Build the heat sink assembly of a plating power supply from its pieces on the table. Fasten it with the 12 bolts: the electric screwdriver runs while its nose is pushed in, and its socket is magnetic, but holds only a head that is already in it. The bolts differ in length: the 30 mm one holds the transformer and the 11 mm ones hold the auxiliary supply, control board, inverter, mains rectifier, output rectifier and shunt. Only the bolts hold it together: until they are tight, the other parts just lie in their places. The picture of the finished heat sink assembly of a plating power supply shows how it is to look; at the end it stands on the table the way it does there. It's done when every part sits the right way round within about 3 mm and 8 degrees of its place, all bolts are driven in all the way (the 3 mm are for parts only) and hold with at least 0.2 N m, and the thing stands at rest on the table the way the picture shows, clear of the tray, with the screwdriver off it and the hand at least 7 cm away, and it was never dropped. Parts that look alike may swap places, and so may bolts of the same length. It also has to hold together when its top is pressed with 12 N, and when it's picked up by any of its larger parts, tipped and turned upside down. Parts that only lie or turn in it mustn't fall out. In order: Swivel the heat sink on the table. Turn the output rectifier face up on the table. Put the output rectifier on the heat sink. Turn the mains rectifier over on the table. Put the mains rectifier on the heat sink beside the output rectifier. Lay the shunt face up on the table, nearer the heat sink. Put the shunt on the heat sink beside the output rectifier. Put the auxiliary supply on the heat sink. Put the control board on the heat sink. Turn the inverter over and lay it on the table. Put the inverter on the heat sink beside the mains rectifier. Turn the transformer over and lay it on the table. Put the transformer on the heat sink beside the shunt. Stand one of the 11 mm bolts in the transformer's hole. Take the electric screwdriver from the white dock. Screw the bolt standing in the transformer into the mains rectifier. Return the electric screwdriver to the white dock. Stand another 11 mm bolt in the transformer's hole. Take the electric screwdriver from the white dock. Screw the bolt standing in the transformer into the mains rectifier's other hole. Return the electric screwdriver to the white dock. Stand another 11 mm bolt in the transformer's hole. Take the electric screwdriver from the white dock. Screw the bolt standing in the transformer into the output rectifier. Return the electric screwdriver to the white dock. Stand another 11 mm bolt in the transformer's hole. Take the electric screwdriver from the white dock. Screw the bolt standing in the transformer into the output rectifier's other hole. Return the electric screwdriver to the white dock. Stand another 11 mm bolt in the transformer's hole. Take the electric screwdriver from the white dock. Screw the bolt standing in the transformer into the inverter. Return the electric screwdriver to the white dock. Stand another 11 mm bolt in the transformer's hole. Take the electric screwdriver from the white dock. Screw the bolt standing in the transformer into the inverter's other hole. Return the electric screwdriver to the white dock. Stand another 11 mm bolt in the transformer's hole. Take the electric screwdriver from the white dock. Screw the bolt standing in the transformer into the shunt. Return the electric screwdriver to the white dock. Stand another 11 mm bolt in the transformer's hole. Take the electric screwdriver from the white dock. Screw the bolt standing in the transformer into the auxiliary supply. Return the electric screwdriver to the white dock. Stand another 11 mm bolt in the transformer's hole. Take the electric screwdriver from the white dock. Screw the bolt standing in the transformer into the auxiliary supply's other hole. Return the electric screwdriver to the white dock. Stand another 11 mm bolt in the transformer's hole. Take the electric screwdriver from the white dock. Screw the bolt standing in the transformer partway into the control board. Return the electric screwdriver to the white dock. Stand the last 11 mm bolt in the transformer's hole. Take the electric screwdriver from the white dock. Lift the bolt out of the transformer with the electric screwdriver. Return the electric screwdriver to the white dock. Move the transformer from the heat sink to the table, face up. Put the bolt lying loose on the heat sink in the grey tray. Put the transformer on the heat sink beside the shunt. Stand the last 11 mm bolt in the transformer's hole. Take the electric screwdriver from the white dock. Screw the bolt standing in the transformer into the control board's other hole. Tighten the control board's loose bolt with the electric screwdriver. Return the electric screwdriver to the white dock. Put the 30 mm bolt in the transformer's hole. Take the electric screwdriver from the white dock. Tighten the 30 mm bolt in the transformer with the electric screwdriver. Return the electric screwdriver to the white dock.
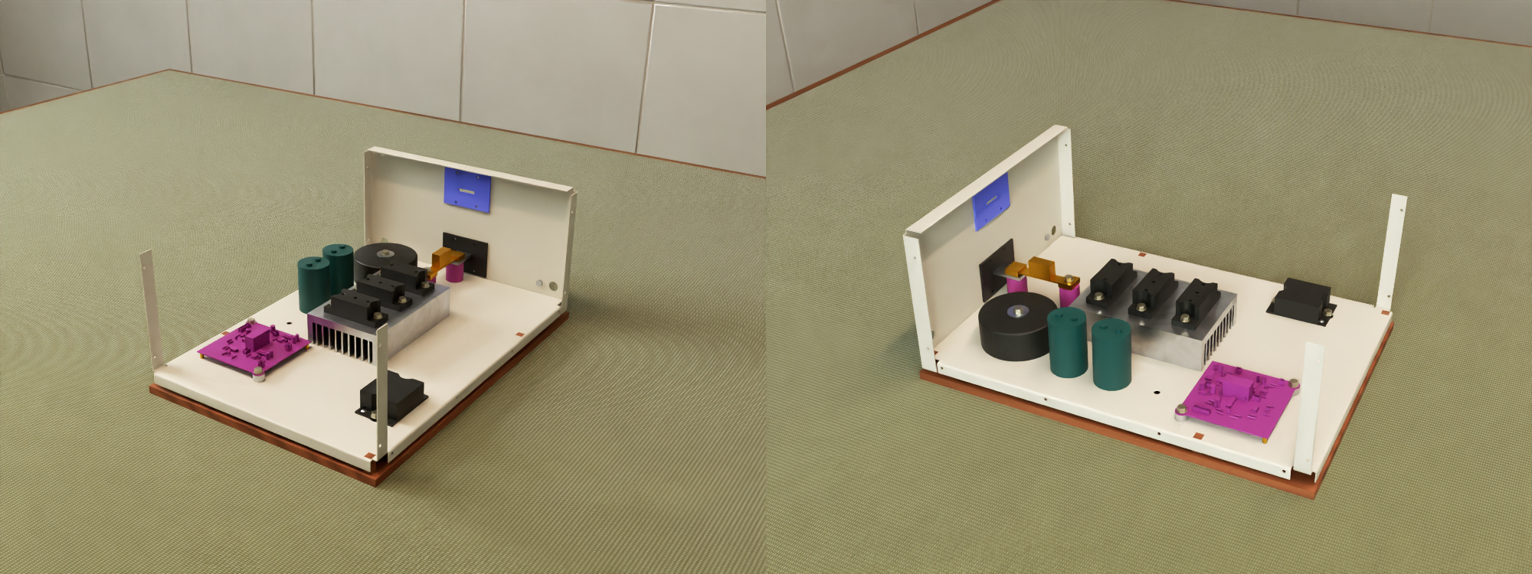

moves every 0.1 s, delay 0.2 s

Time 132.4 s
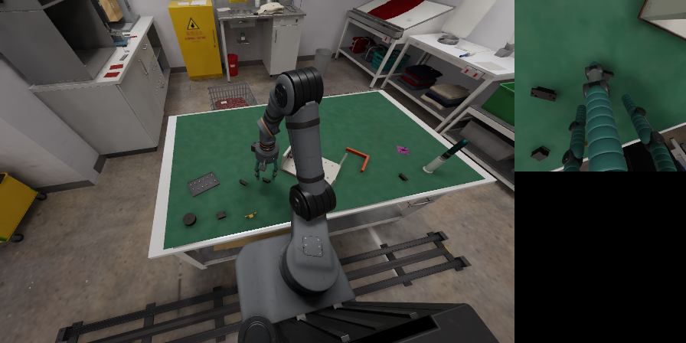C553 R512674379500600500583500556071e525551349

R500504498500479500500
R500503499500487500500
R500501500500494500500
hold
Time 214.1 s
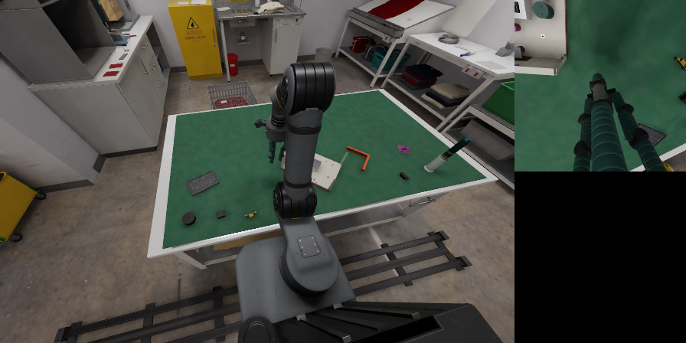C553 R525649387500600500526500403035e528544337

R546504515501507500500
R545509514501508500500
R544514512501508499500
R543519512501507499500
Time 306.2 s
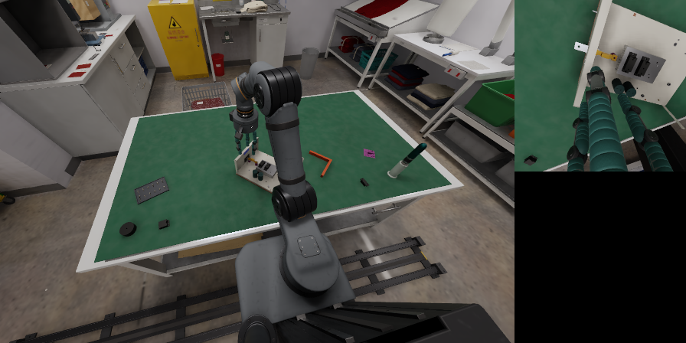C553 R488647394499600501588501547061e512549345

R462499468
R463500467
R462500468
R462500468
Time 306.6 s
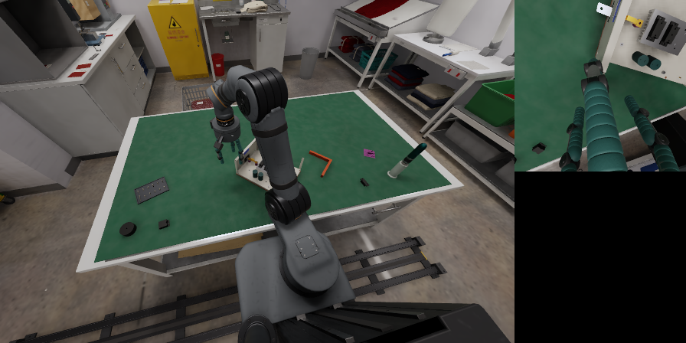C553 R473646382500600500588500547080e503547337

R463501468
R463501468
R463501468
R462500468
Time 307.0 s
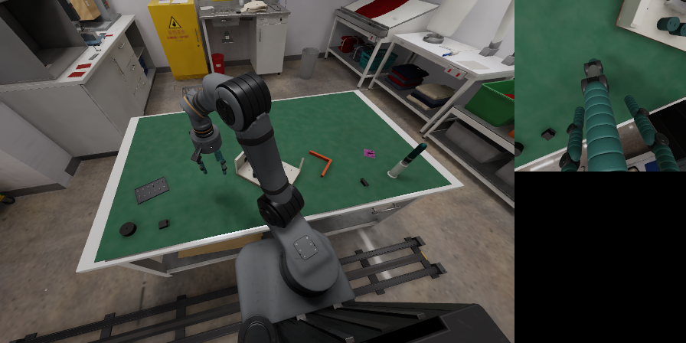C553 R455646366500600500588500547080e494547330

R461500468
R461500468
R462500468
R462500468
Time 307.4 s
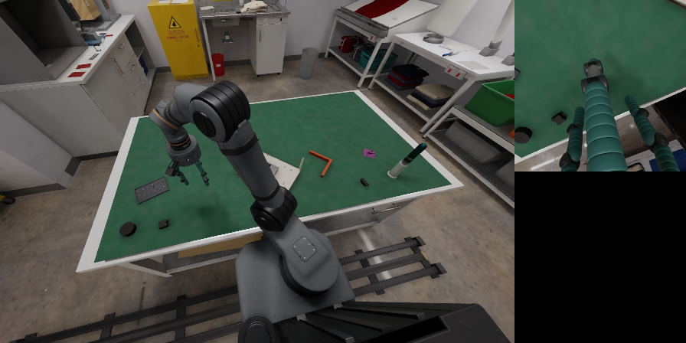C553 R438647352500600500588500547080e483548323

R462500468
R462503469
R464509470
R466517472
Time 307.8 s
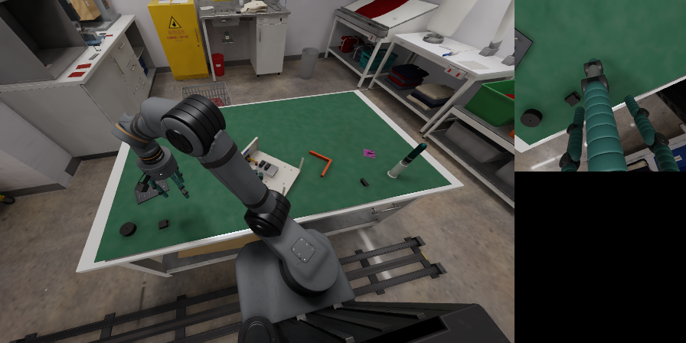C553 R424647340500600500588500547080e471551316

R468524474
R471528477
R475528479
R480523484
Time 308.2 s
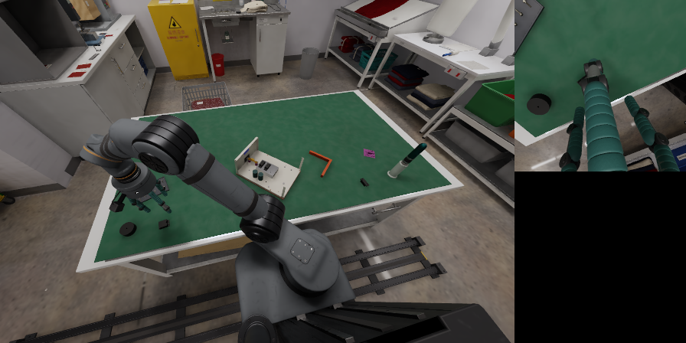C553 R408652327501600500588499547080e458558310

R487515490
R493508495
hold
R499501500
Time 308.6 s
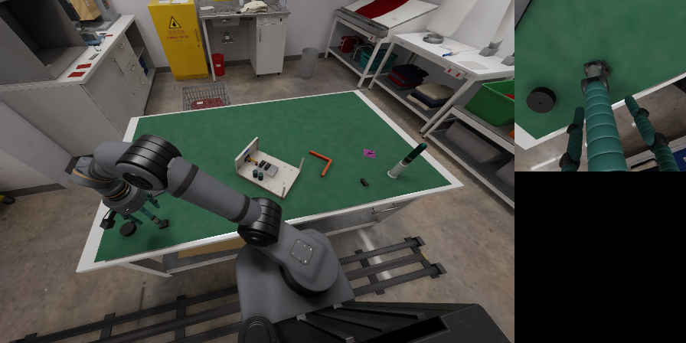C553 R398663318501600500588499547080e450565307

hold
hold
hold
hold
hold
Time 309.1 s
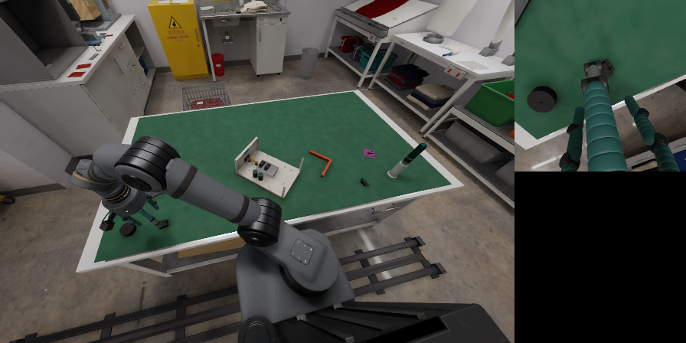C553 R397664317500600500588500547080e449566306

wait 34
R500500500500500500471
R500500500500499500500
R501501501500498500500
R501503502500496500500
R501504502500494500500
R501506503499490500500
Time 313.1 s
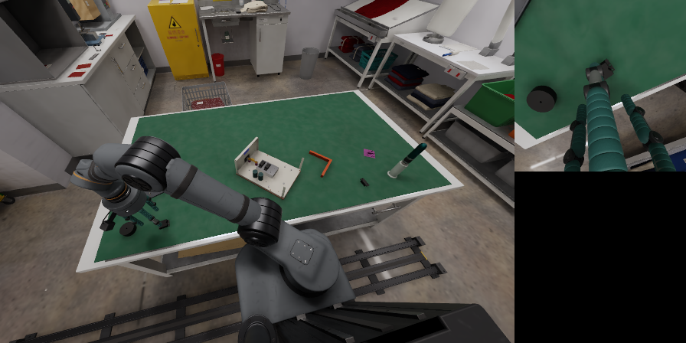C553 R397664317500600500588500548068e449566307

R501507504499487500500
R501510506500483500500
R502512507500480500500
R502511507500483500500
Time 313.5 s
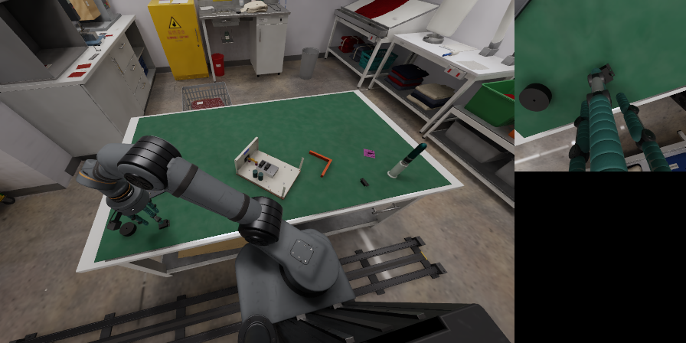C553 R398667319500600499580500560051e449567308

R501507505500487500500
R500504502500493500500
hold
R500500500500500500500
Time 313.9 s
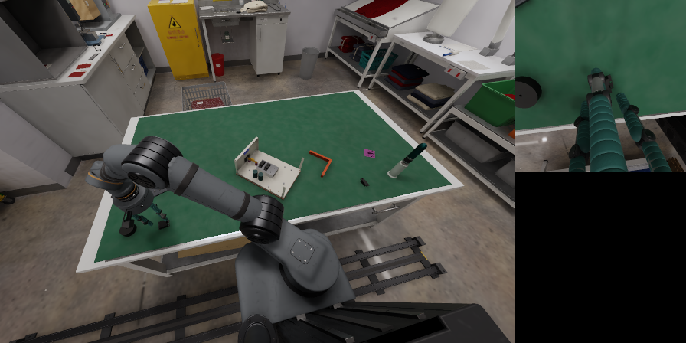C553 R398671322500600499562500579051e448569310

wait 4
R500501500
R500504501
R500509501
R500514501
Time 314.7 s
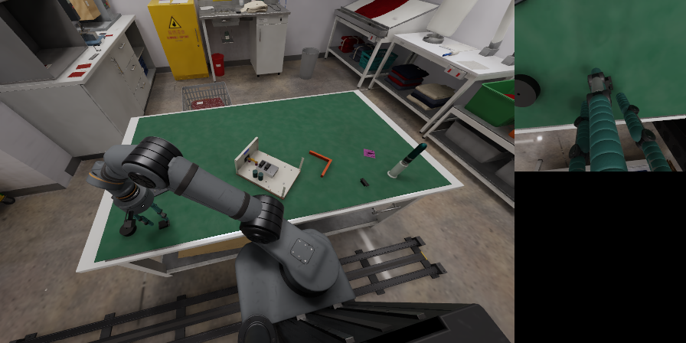C553 R398672322500600499560500580051e448570310

R501516500
R501515500
R500511500
R500507500
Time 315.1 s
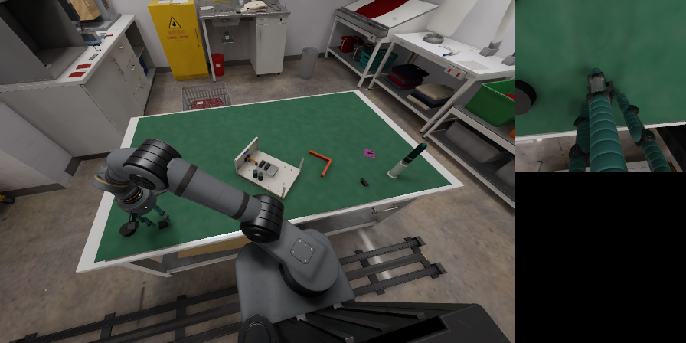C553 R398677322501600499560500580051e446572311

R500503500500500500476
R500502500
hold
hold
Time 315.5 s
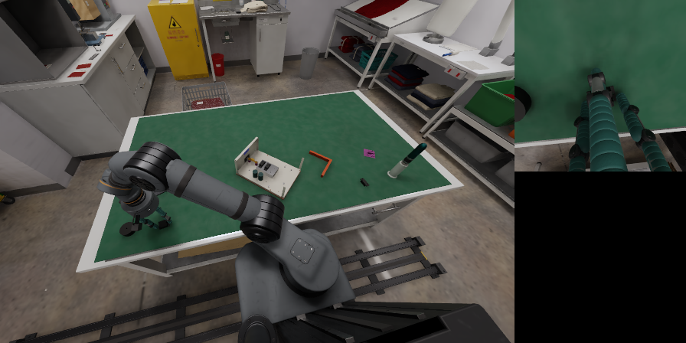C553 R399681322501600499560500580051e445574311

hold
hold
hold
hold
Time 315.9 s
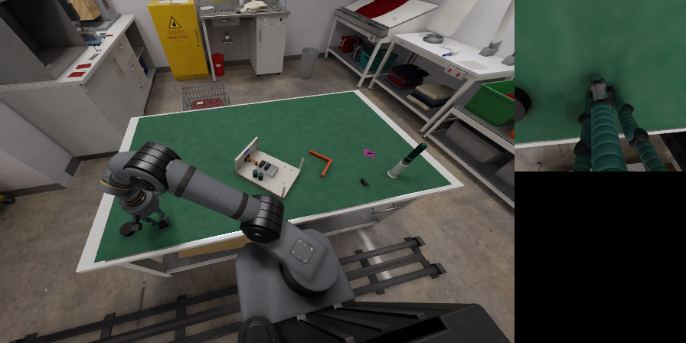C553 R399681322501600499560500580034e445574311

R500500500500500500504
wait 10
R500497500
R501493500
R505487503500501500500
R511481506500503500500
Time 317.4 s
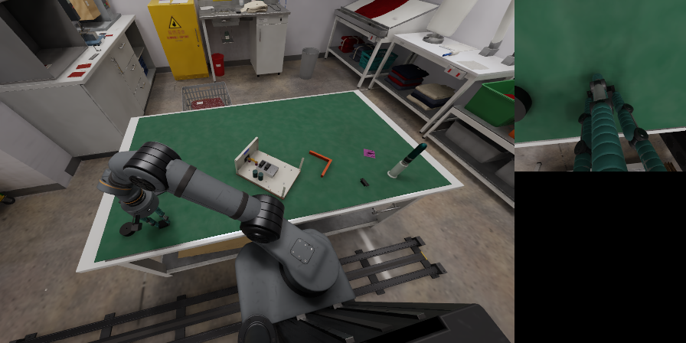C553 R399680322501600499560500580034e446574311

R521477511500504500500
R530475515500505500500
R535476518500506499500
R538479519500507499500
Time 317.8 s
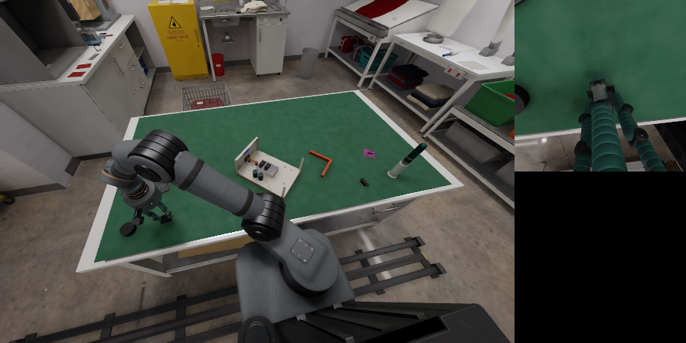C553 R405672326500600500564501577034e452567313

R541486520499508499500
R544492522499508499500
R545496523500508499500
R544499523500509499500
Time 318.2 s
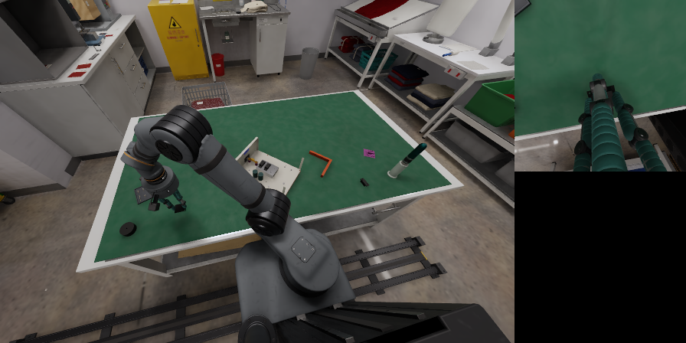C553 R420664333499600500571501570034e466556317

R544500522500509499500
R545501522500508499500
R545500522500508499500
R545500523500508499500
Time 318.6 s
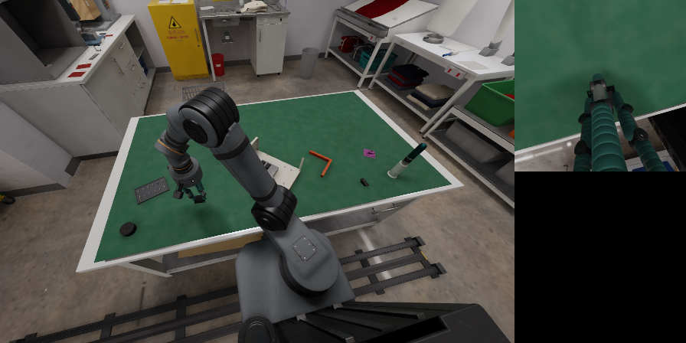C553 R442663344499600500581501559034e479551323

R544500523500508499500
R545500522500509499500
R545500522500509499500
R545500523500508499500
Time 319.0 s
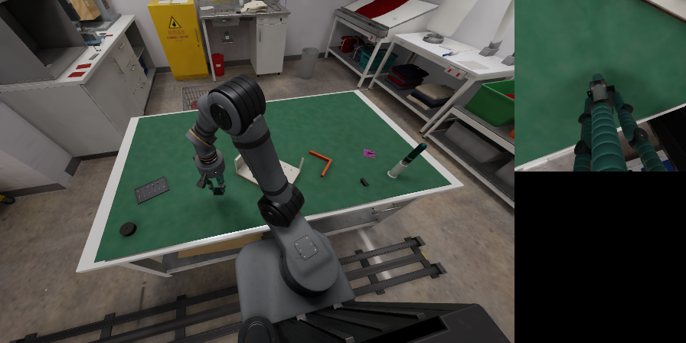C553 R459663353500600500586501550034e492547328

R544500523500508500500
R544500522500509500500
R545500522500509499500
R544499523500508499500
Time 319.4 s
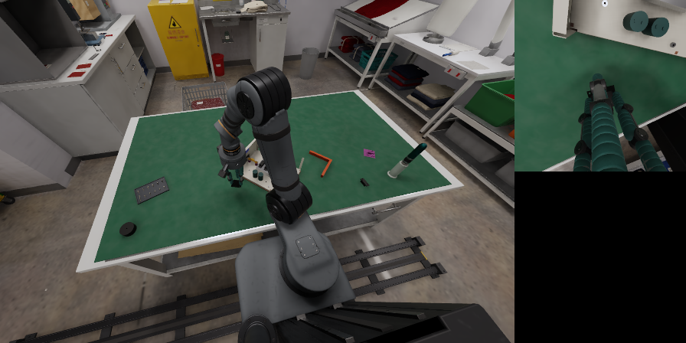C553 R481663364499600499593501537034e505546333

R544500523500508499500
R545500522500508499500
R545500522501508500500
R545500523501509500500
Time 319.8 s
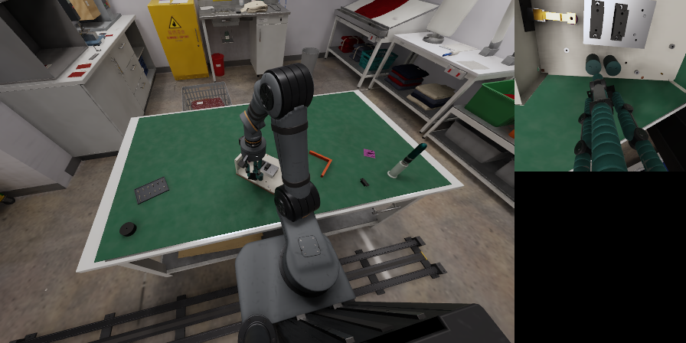C553 R500663374500600499597501525034e516546339

R544501523500509499500
R543502523500508499500
R543503523501508500500
R544506522501508500500
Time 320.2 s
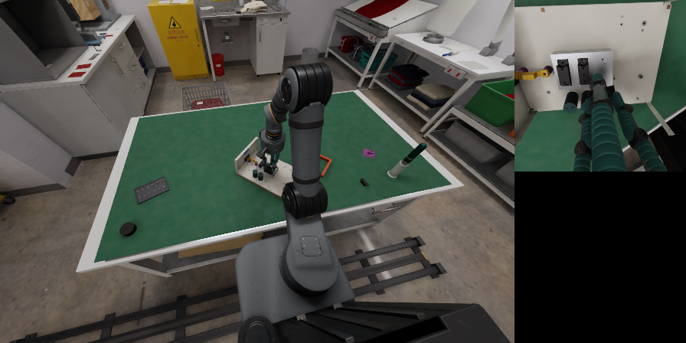C553 R520664384500600499599501512034e528547344

R542509521500508499500
R537512519501507499500
R527514515501505500500
R517514509501503500500
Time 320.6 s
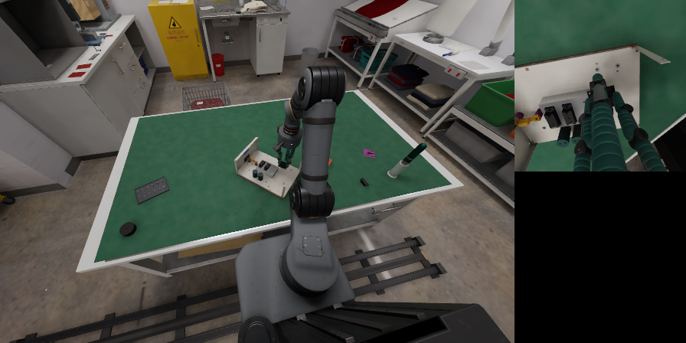C553 R536666393499600499600501501034e539551352

R508512505
R502508502
R500504500
hold
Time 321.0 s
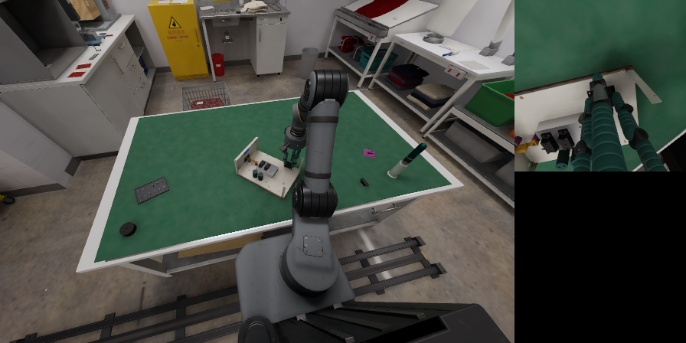C553 R545673398499600499600501496034e544555357

hold
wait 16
R500501499
R500502499
R500504499500501500500
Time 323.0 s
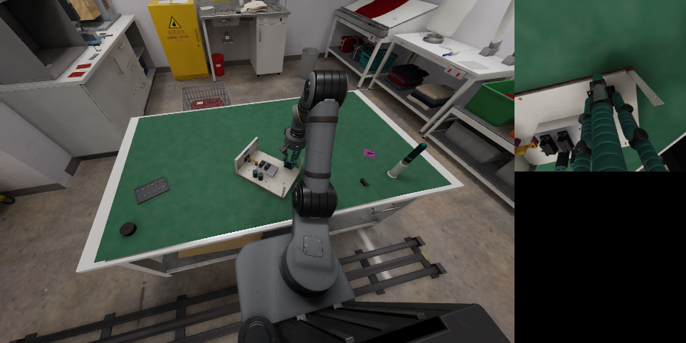C553 R545673398499600500600500496034e544555358

R500505499499501500500
R500505499
R500504500
hold
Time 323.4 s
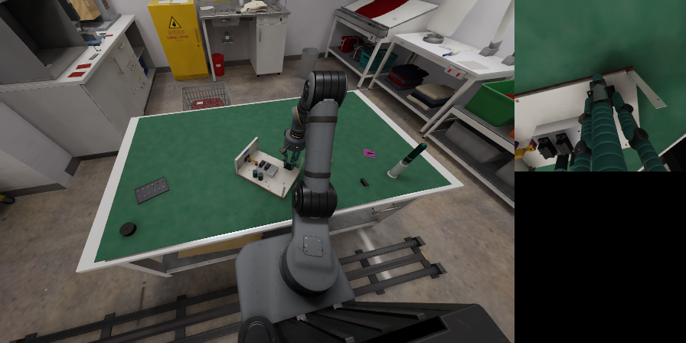C553 R545675397499600499600500495034e544556359

hold
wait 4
R500501500
R499502500
R499502499
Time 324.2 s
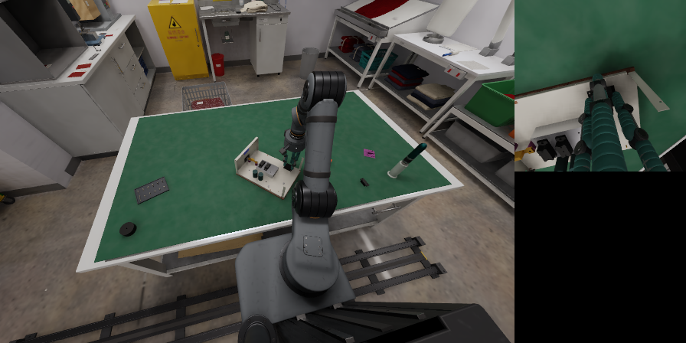C553 R545676397500600499600500495034e544557360

R500501499
R501501499
R502502500
R501502501
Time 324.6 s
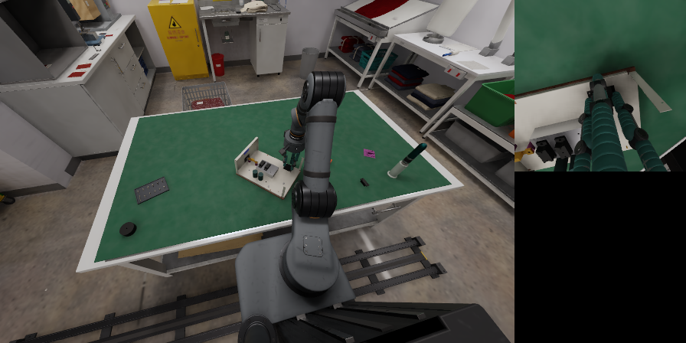C553 R545676397500600499600500495034e544557360

R501502501
R500502501
R499501500
hold
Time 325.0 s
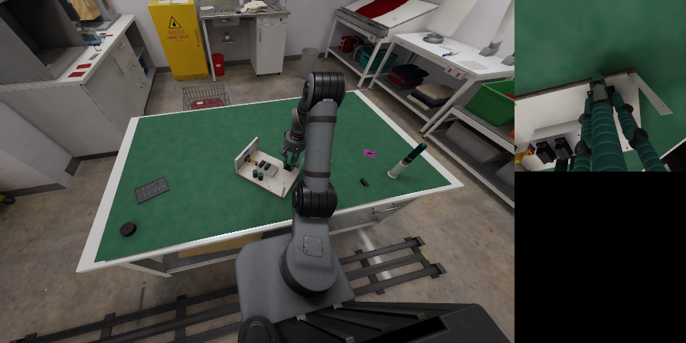C553 R545677397499600499600501495034e544557360

R499501499
hold
R500502499
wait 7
R500502500500500500520
hold
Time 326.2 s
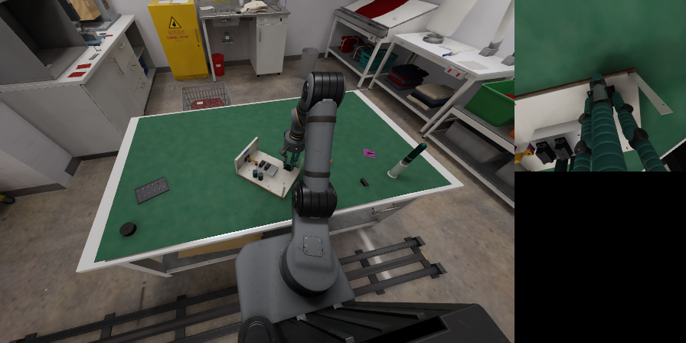C553 R545677397500600499600500495034e544557360

hold
R500500500
hold
hold
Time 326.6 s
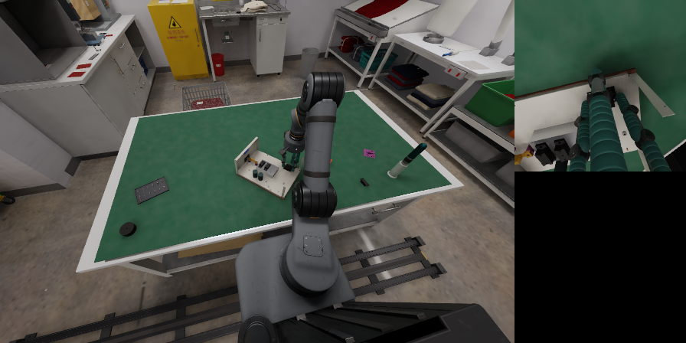C553 R545677397500600499600500495054e544558360

R500500500
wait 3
R500499500
R500496500
R500492500
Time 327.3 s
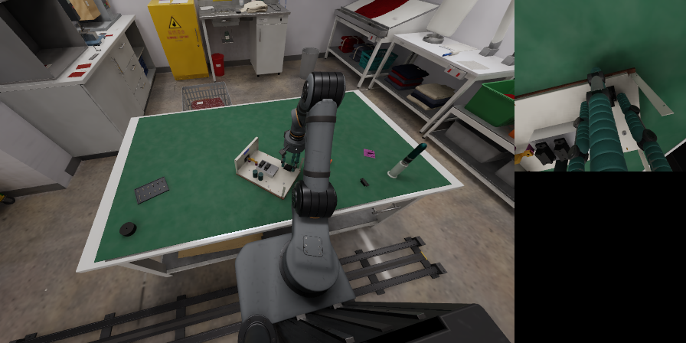C553 R545677397500600499600500495054e544558360

R500487500
R500485500
R500486500
R500490500
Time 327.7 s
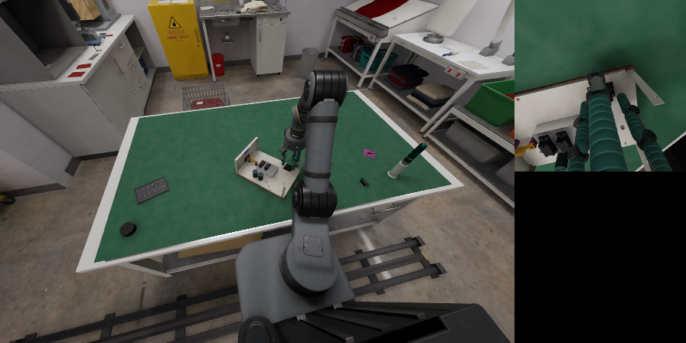C553 R545673397500600499600500495054e544556358

R500495500
hold
hold
hold
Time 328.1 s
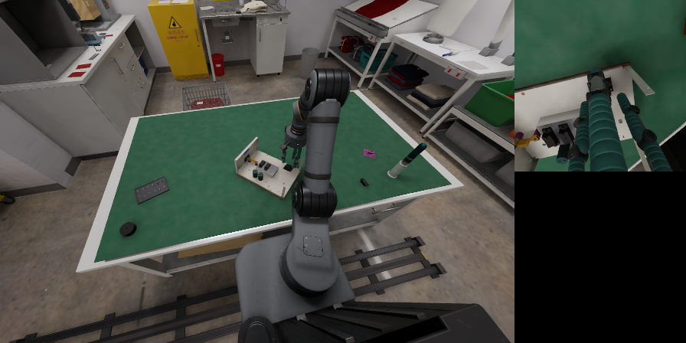C553 R545669397500600499600500495054e544554356

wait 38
R500498500
R502493500
R504486501
R506476502
R510470503
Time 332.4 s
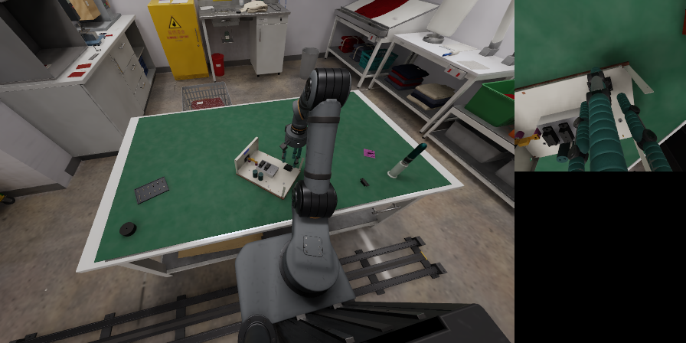C553 R545668397500600499600500495054e544553355

R518470504
R527476506
R536485508
R541494509
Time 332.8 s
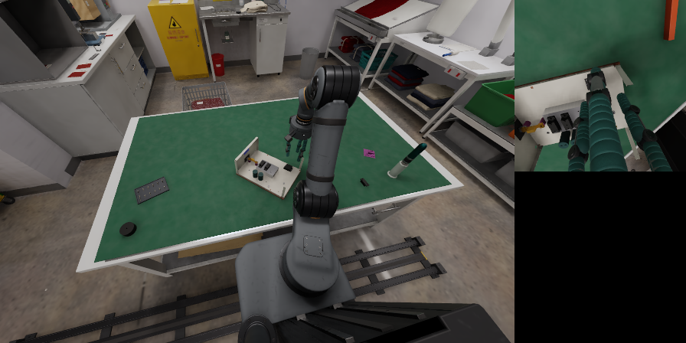C553 R550656398500600499600500495054e547550350

R542501510
R540509510
R533518509
R524526507
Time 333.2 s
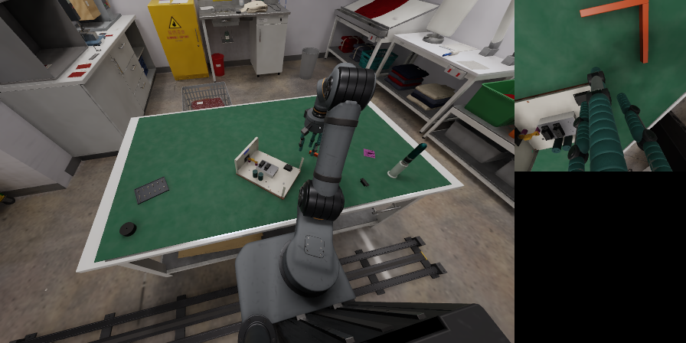C553 R566652402499600499600501495054e556552351

R516531505
R510530503
R506522501
R503513500
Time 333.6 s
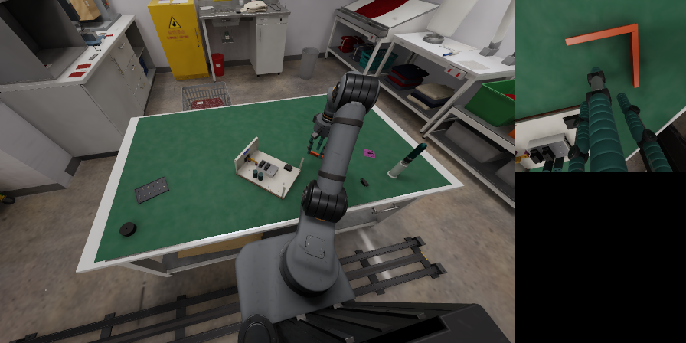C553 R578663405499600498600501496054e564559358

hold
hold
hold
hold
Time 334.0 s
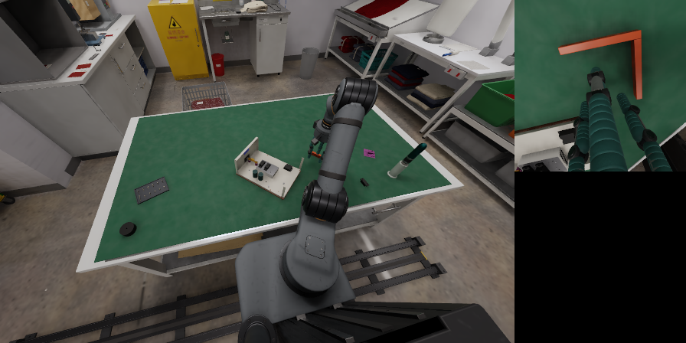C553 R580669406499600499600501495054e566561360

hold
B500495500
B500485500
B500472500
B500461500
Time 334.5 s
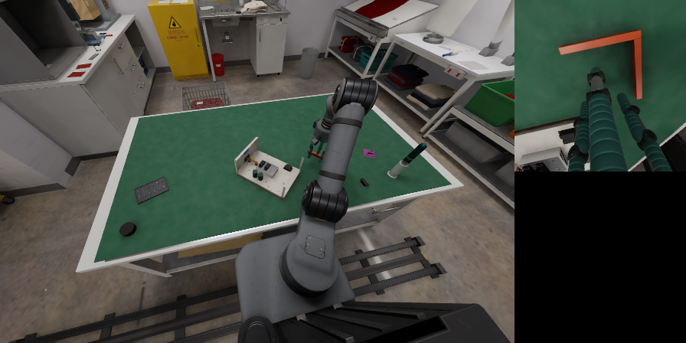C553 R580669406500600499600500495054e566561360

B500452500
B500445500
B500440500
B500437500
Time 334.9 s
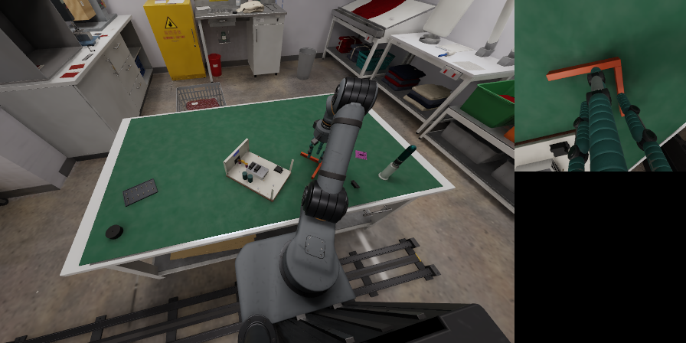C553 R580669406500600499600500495054e566561360

B499436500
B499437500
B500441500
B500447501
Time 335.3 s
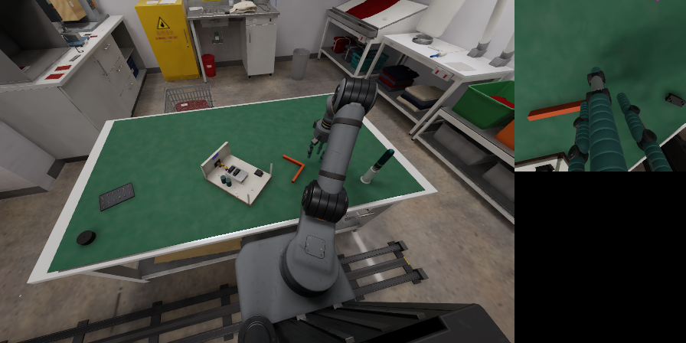C553 R580669406499600499600501495054e569561361

B500455501
B500465500
R499500500 B500476500
B500487500
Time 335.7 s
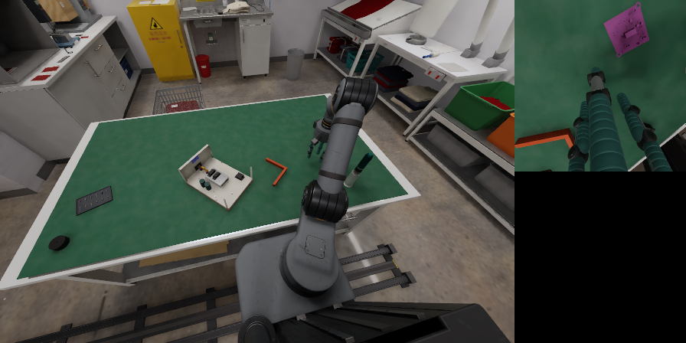C553 R579669406499600499600501495054e565561360

hold
hold
hold
hold
